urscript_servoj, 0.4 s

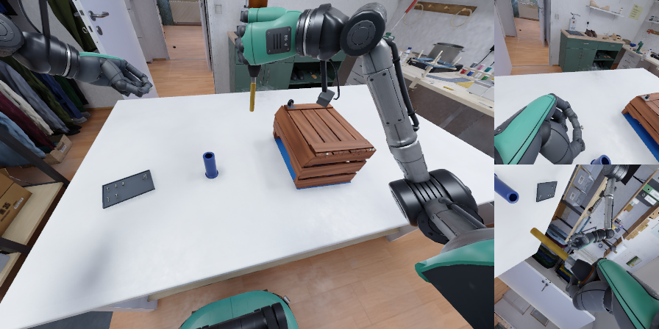R joints 56 42 -18 120 69 -57 -88, 583 -120 1153, 98 15 -12, -17 98 -14, 0, tips 34 64 102, 20 39 66, 6 37 67, -10 34 62, -22 32 59. L joints 69 34 -28 87 75 -77 43, 625 113 1044, -13 -71 -69, -99 10 9, 0, tips 18 -39 106, 20 -51 108, 7 -44 64, -10 -42 57, -22 -41 52. Torso joints 197. Base. Head -14 37. Camera 163 -21 1243, 65 -19 -74, -23 -97 4
servoj([0.9802, 0.7416, -0.3156, 2.1020, 1.2043, -0.9898, -1.5391]) # right
rq_move(255) # right
set_thumb([0.034, 0.064, 0.102]) # right
set_index([0.020, 0.039, 0.066]) # right
set_middle([0.006, 0.037, 0.067]) # right
set_ring([-0.010, 0.034, 0.062]) # right
set_little([-0.022, 0.032, 0.059]) # right
servoj([1.1988, 0.5945, -0.4961, 1.5147, 1.3115, -1.3378, 0.7501]) # left
rq_move(255) # left
set_thumb([0.018, -0.039, 0.106]) # left
set_index([0.020, -0.051, 0.108]) # left
set_middle([0.007, -0.044, 0.064]) # left
set_ring([-0.010, -0.042, 0.057]) # left
set_little([-0.022, -0.041, 0.052]) # left
set_torso([0.197])
set_base([0.000, 0.000, 0.0000])
set_head([-0.2395, 0.6519])

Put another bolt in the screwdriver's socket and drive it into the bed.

servoj([1.1251, 0.5007, -0.5415, 1.9812, 0.8768, -1.0000, -1.3864]) # right
set_thumb([0.034, 0.065, 0.102]) # right
set_index([0.021, 0.047, 0.057]) # right
set_middle([0.006, 0.047, 0.059]) # right
set_ring([-0.011, 0.043, 0.054]) # right
set_little([-0.023, 0.042, 0.047]) # right
servoj([1.0133, 0.5431, -0.3158, 1.5044, 1.5462, -1.1481, 0.3834]) # left
set_thumb([0.019, -0.042, 0.104]) # left
set_index([0.020, -0.048, 0.105]) # left
set_ring([-0.011, -0.042, 0.057]) # left
set_little([-0.021, -0.041, 0.052]) # left
set_torso([0.199])
set_base([0.000, 0.000, 0.0001])
